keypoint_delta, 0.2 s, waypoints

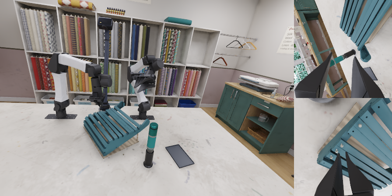R -271 414 815, 10 99 -8, 99 -10 4, 12. L -36 267 801, -29 62 -73, 46 76 46, 44. Camera 556, 4 37 93, 99 -11 0

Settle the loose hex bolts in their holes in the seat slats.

R497496501505499498505498498 L500500500
